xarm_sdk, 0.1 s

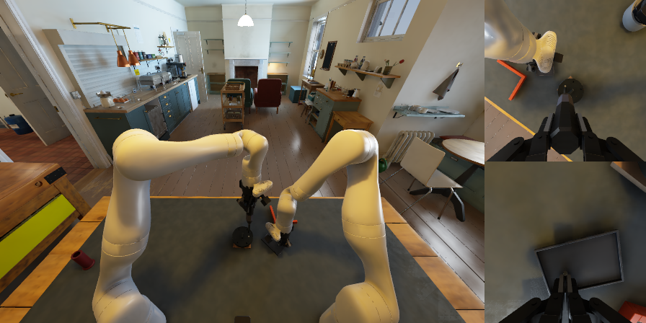R 371 -195 29, 3 -5 -100, 89 46 0, 2. L 395 -32 280, 0 0 -100, -66 75 0, 32. Camera -72 0 843, 82 0 -58, 0 -100 0
right.set_servo_cartesian([371.3, -195.3, 28.8, 180.0, 3.4, 117.6])
right.set_gripper_position(18)
left.set_servo_cartesian([394.8, -32.2, 280.3, -180.0, 0.0, -138.9])
left.set_gripper_position(314)

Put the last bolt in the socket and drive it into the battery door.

right.set_servo_cartesian([371.2, -195.7, 27.7, 180.0, 3.3, 117.6])
right.set_gripper_position(0)
left.set_servo_cartesian([394.8, -32.2, 281.4, -180.0, 0.0, -138.9])
left.set_gripper_position(216)
